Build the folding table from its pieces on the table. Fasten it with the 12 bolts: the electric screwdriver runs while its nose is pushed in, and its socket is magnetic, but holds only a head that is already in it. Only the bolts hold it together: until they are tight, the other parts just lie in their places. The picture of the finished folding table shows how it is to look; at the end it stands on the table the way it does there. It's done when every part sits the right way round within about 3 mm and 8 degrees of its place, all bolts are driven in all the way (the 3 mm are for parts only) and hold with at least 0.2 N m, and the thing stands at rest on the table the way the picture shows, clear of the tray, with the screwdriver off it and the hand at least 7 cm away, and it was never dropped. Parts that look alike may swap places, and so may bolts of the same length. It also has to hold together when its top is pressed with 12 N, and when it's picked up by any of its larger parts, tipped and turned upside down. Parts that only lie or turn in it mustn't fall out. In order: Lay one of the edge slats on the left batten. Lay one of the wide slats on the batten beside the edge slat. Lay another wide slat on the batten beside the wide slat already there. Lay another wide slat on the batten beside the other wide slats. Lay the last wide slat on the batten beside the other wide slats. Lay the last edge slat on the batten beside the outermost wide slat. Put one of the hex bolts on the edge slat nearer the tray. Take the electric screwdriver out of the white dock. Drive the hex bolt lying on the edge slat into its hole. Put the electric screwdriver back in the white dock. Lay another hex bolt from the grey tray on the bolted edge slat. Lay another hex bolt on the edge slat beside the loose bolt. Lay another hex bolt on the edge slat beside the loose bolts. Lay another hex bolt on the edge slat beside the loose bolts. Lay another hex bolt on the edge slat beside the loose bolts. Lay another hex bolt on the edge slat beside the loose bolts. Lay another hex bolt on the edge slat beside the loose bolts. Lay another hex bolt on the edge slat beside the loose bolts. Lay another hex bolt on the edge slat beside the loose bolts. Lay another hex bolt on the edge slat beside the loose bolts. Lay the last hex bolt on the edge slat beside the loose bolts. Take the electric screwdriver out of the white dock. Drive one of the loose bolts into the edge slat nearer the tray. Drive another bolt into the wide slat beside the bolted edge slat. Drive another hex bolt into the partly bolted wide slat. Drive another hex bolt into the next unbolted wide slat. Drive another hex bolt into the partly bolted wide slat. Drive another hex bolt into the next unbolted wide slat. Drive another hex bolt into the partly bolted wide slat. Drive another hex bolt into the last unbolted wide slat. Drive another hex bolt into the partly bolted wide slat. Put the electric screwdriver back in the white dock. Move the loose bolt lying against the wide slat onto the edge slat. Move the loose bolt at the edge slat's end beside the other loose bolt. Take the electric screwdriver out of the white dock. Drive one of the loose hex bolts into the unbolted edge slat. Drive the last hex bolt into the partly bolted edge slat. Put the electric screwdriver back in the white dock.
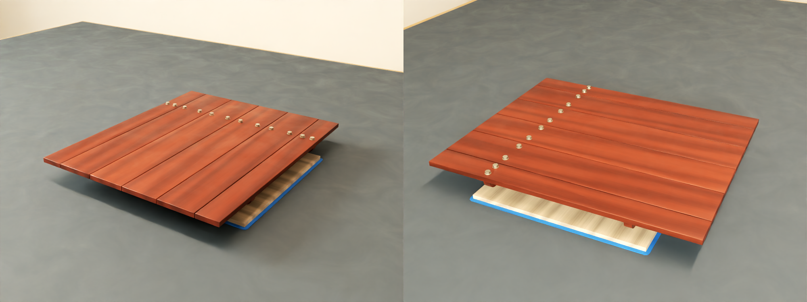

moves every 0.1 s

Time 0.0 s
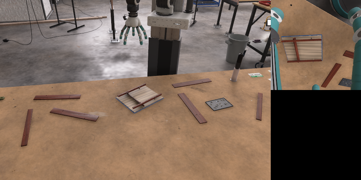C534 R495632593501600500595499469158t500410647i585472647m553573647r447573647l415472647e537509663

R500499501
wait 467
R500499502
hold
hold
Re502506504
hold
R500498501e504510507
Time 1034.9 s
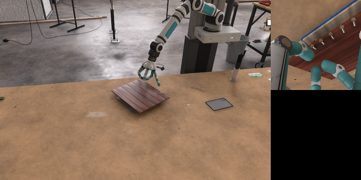C534 R515704577469591474429459443020t500482633i611464631m510514633r490515632l387463629e598585645

hold
hold
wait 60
R501497500t500498500m502502500r499502500
R503491499t500494500m504505500r497504500
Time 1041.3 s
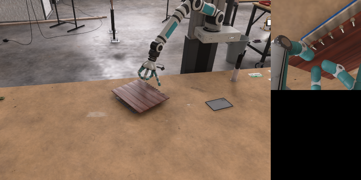C534 R515703577469591474429459443022t500481633i612463629m511515633r489516632l387463629e598585645

R508486497500498500500t500491500m505507500r495507500
R523488493502495500500t500490500m506508500r493509500
R539495488504492500500t500490503m507509503r493509503
R548498484505489499500t500492504m506508505r494508505
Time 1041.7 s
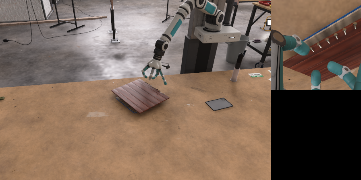C534 R527700573471592475434461436046t500468634i612463629m518525634r482525634l387463629e603579643

R549499484505489499500t500495503
R548498484504489499500
R548496483504489499500
R549497483504488498500
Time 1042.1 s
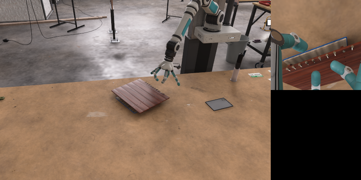C534 R547699565476594476445467423054t500465636i613463629m521529637r479529637l387463629e612574639

R549499483504488498500
R549500484504489498500
R549499483504489499500
R549500483503489498500
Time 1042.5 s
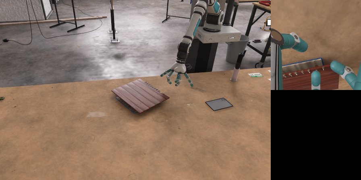C534 R568699558481596478459473413055t500465636i613463629m521529637r479529637l387463629e620571635

R549500484503488498500
R549499485503488498500
R550498484503488498500
R550499484503489498500
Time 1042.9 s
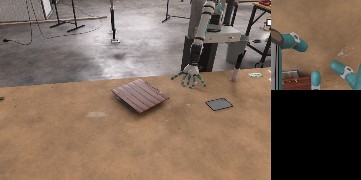C534 R590700551488597480474478406055t500465636i613463629m521529637r479529637l387463629e629570632

R550499485503489498500
R550499485502488498500
R550498484502488498500
R549498485502488498500
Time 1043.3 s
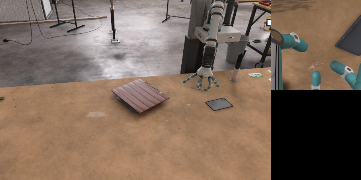C534 R611700544493598482490482402055t500465636i613463629m521529637r479529637l387463629e638570628

R548498485502488498500
R547499484502488497500
R547500483501488497500
R547500483501488498500
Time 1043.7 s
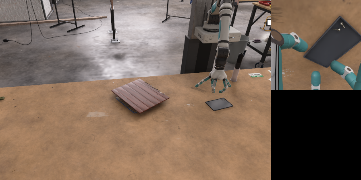C534 R632700537499599484507484401055t500465636i613463629m521529637r479529637l387463629e646572624

R546502485501489498500
R540509486501490498500
R532516489500492498500
R518519494
